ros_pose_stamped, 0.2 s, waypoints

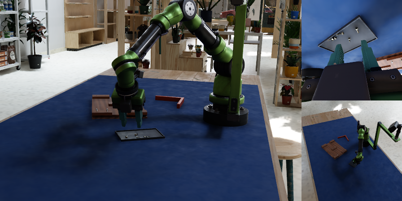R 289 315 58, 0 -45 -89, 100 0 0, 40. Camera -34 1545 434, 20 -95 -23, -98 -21 2
pose: {position: {x: 0.2886, y: 0.3153, z: 0.0583}, orientation: {x: 0.686, y: 0.690, z: -0.164, w: 0.162}}
gripper: {position: 0.0402}

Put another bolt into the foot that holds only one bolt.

pose: {position: {x: 0.2979, y: 0.3429, z: 0.0583}, orientation: {x: 0.593, y: 0.676, z: -0.291, w: 0.327}}
gripper: {position: 0.0400}
